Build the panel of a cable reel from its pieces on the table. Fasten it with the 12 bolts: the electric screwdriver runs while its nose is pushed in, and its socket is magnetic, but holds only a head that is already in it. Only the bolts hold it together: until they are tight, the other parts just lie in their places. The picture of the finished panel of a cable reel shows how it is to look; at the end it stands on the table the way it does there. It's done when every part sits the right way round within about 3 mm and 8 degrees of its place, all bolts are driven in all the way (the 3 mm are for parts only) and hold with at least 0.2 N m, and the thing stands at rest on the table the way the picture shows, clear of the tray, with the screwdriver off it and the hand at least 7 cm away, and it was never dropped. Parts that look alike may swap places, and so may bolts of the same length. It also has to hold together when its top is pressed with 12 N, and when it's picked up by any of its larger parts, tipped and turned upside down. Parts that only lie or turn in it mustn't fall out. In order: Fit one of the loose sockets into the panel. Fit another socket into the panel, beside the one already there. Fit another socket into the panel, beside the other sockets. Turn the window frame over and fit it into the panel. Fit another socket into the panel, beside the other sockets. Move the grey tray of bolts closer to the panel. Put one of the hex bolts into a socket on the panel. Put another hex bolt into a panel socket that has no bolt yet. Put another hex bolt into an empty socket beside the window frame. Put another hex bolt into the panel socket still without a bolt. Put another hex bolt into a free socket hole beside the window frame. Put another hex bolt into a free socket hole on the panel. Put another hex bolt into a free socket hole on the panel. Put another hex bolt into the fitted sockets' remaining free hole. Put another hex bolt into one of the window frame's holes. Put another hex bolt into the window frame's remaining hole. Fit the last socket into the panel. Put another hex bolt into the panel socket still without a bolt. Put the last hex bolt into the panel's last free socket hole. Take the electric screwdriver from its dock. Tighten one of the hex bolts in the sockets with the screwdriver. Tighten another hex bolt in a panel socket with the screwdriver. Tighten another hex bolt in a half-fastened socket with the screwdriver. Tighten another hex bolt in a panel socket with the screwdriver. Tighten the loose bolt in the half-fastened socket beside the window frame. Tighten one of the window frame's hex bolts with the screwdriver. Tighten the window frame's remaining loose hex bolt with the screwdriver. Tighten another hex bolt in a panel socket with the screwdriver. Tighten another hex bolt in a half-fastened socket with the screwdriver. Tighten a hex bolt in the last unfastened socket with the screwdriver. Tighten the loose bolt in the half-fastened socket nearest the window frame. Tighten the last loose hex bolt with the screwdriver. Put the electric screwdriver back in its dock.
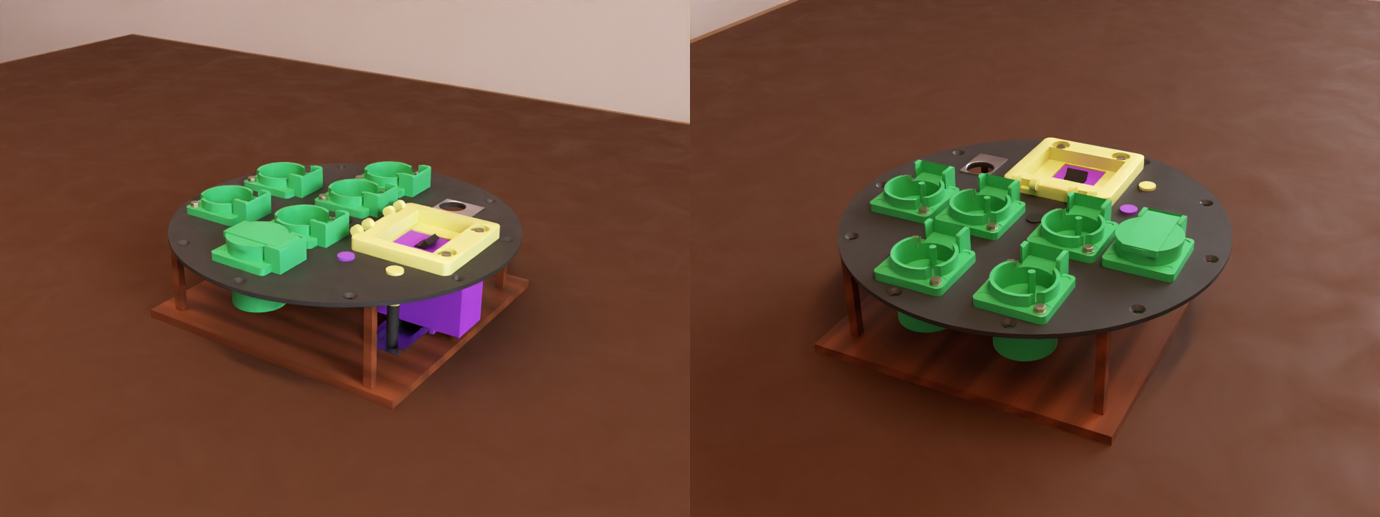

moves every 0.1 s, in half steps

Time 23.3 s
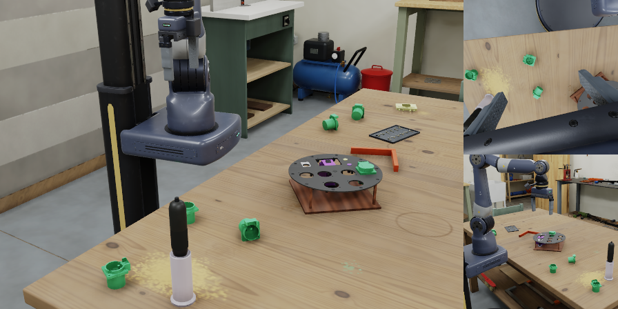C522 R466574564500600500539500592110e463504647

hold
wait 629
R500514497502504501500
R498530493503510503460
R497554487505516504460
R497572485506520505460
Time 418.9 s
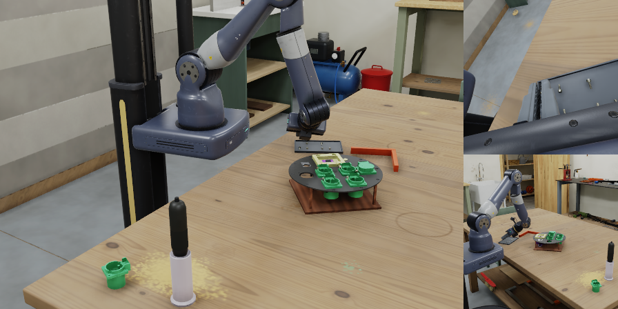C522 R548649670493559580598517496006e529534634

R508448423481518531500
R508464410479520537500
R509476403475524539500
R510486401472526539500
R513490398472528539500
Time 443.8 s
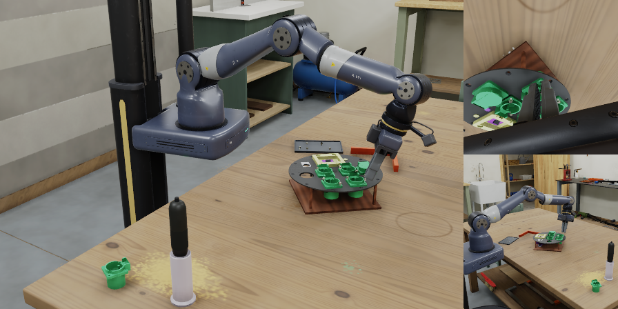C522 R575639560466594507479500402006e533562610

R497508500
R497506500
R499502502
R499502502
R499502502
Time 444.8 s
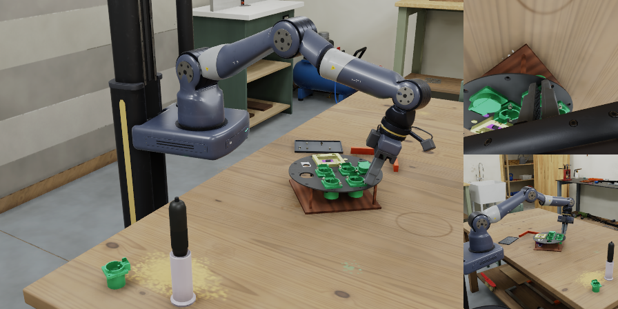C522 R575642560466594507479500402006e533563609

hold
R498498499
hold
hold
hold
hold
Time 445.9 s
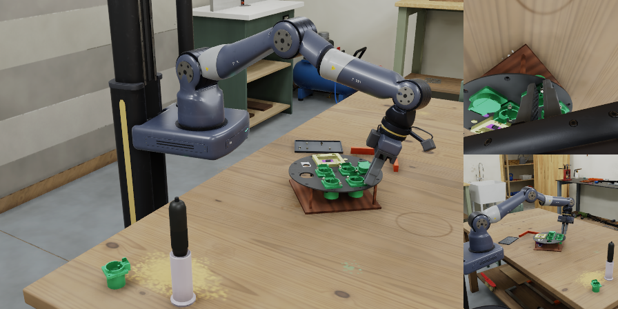C522 R575642560466594507479500402010e533563609

hold
hold
hold
hold
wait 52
R499494502
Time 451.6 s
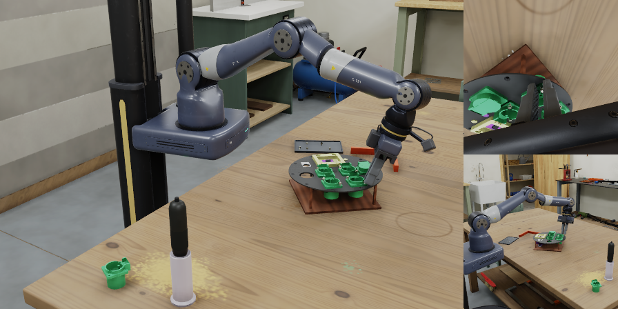C522 R575642560466594507479500402010e533563609

R498476506501498498500
R499460517505494497503
R495456546516482493500
R492464577530468489500
R491478597538460483500
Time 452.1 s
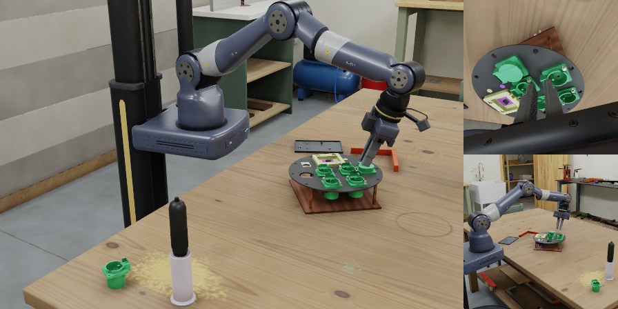C522 R574633572471594517497517401013e531552613

R492492603539458478500
R492498603539458475500
R492502606539456473500
R492504606537456471500
R492504606537458468500
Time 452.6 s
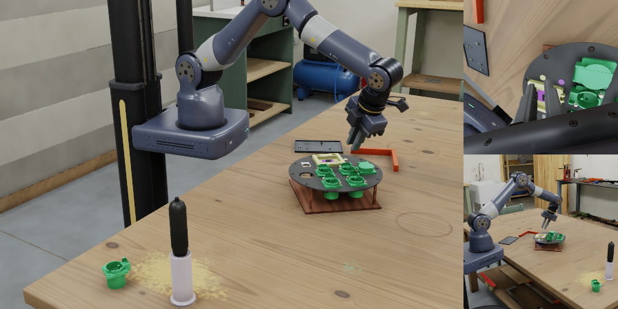C522 R573633600482590540542544421013e526539621

R493504604536460467500
R492504606535460464500
R492504603532462462500
R492504603532462459500
R492504606532462456500
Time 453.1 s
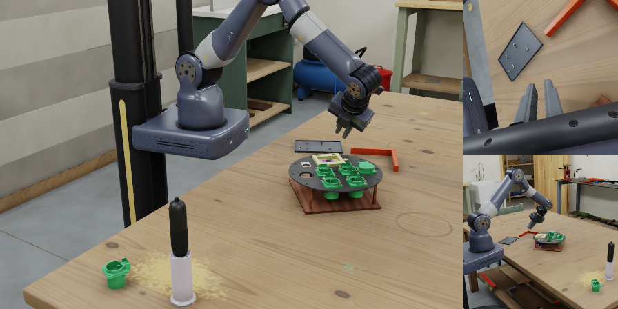C522 R571635629493578562582540458013e523532627

R493504601530466458500
R493510601529468456500
R493522599526470454500
R493540586523476457500
R495554571520482464500
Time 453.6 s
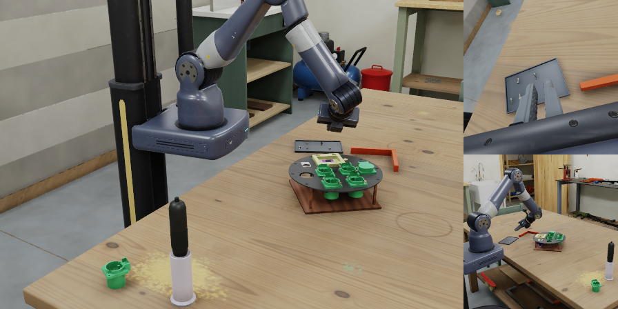C522 R569642655502562578599509490013e527533631

R497560550514488478500
R498556527506492487500
R498546512504496493500
R497532503
R498516499
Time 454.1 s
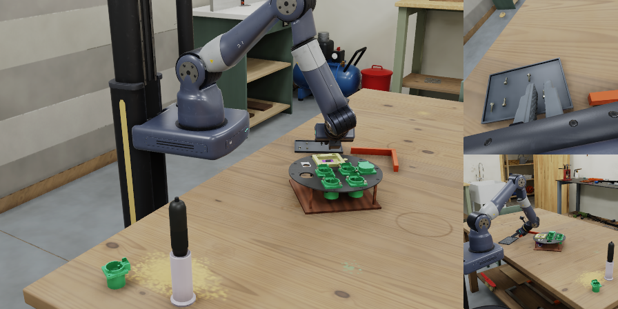C522 R569654660504557582600500495013e535543629

R498504499
hold
hold
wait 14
R497502500
R497506500
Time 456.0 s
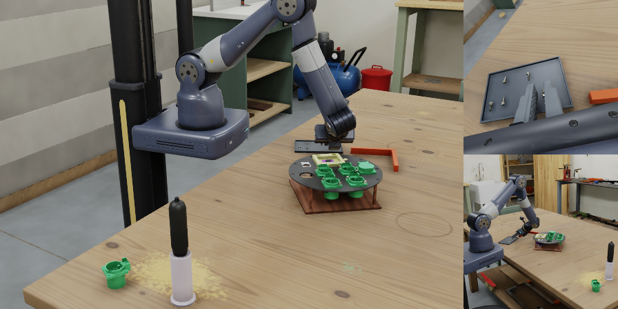C522 R569655660504557582600500495013e535544629

R498508499
R498508499
R498506499
R499506502
R499506502
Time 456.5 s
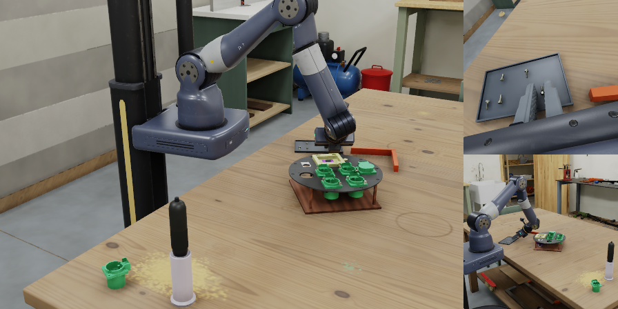C522 R569657660504557582600500495013e536546628

hold
hold
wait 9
R498500499500500500495
hold
R497500500500500500497
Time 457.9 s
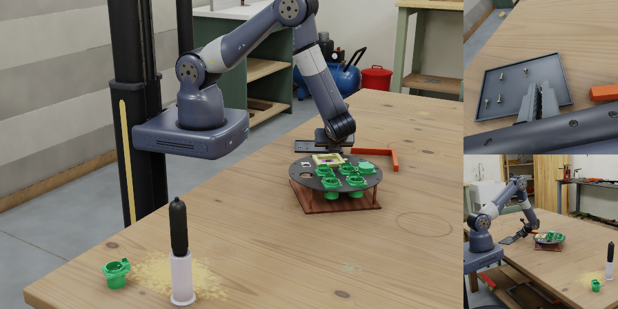C522 R569657660504557582600500495007e537546628

hold
hold
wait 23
R500496500
R500478497
R498458493497502503500
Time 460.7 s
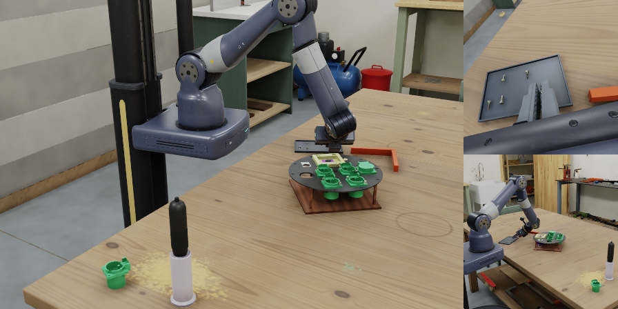C522 R569654659504558582600501495006e536545629

R495442472491510516500
R493434450487516531500
R491442427480522543500
R487458413475528552500
R485474409473532551500
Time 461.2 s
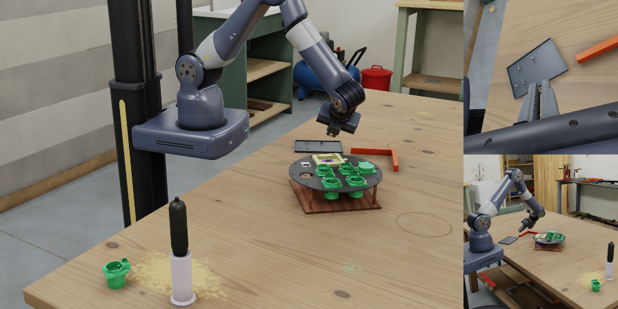C522 R567640642496571570590533473006e526533630

R486482407472534549500
R486486407469536550500
R486488405466538547500
R486490407465538544500
R488488406464540543500
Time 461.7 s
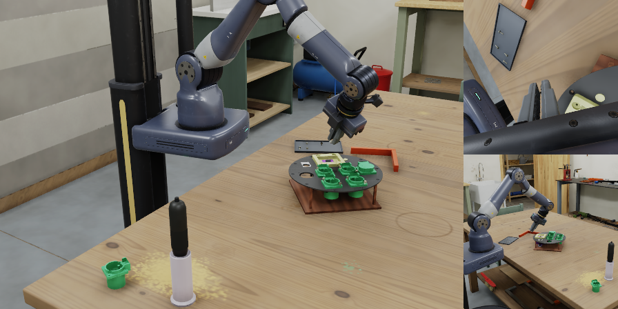C522 R563637616482585550554551433006e522532626

R486490407462542539500
R486490407461542537500
R486488407459542536500
R488488409457544532500
R487492410457544529500
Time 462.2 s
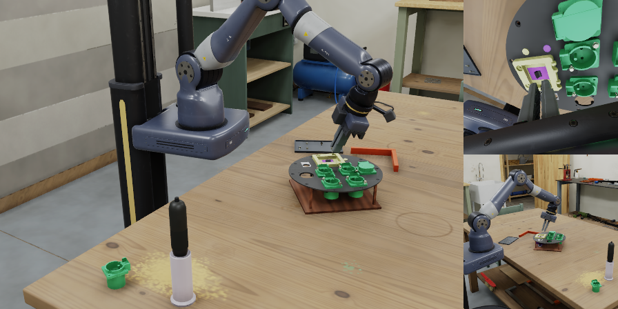C522 R560633591468591526505529404006e523535622

R487496413458540525500
R489504426464534522500
R491512440469528515500
R493522462479518509500
R495522481488510505500
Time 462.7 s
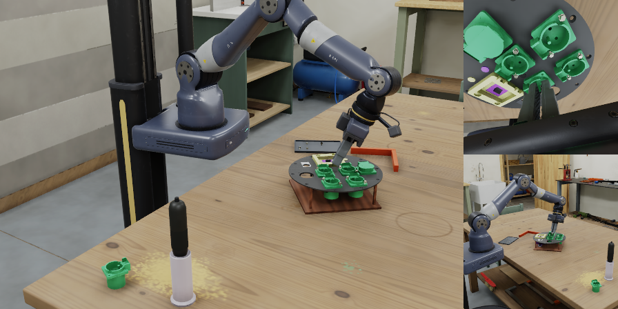C522 R558636575459591511477501403006e525541617

R496514492
R498504499
hold
hold
hold
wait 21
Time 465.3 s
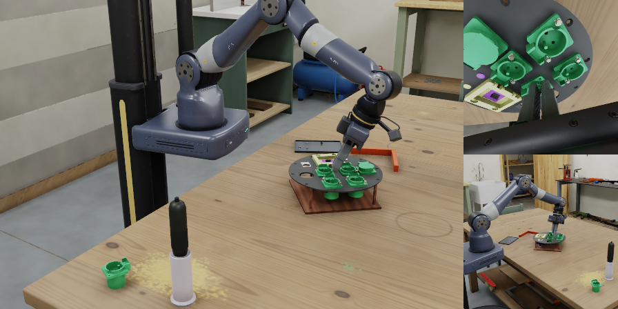C522 R558638574459591510476500403006e526543617

R497502500500506500500
R498506499500518500500
R498508499500524500500
R500508500498516499500
R500508500
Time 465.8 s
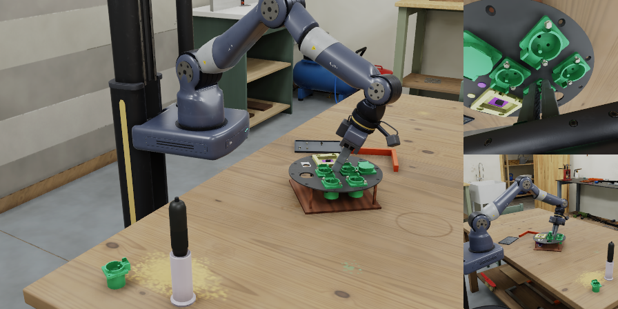C522 R558640574461591515464499407006e526545615

R499508502
R497506500
R497504500
R497502500
R499502502
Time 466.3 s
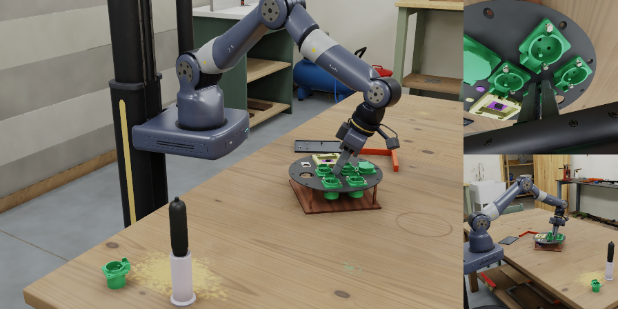C522 R558641574461591515464499407006e526545614

hold
R499502502
R499504502
R499504502
R499502502
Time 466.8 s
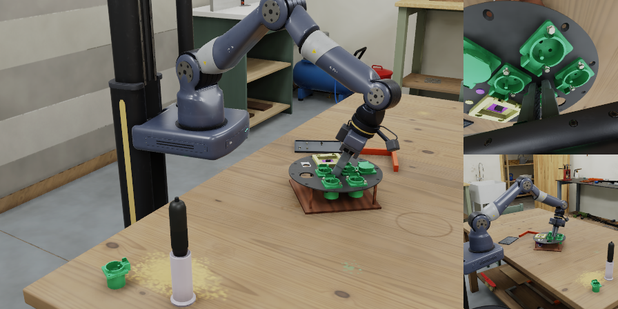C522 R558642574461591515464499407006e527546614

hold
R497500500
hold
hold
hold
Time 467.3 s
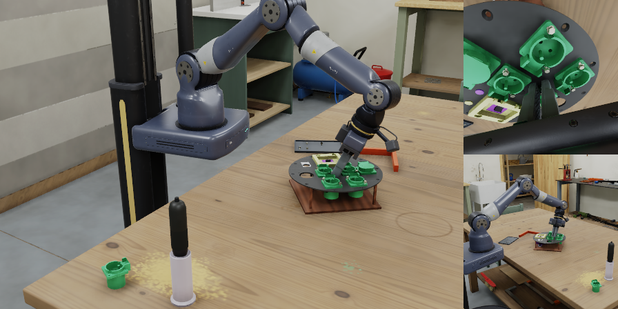C522 R558643574461591515464499407006e527546614

hold
hold
hold
hold
R499498502500500500504
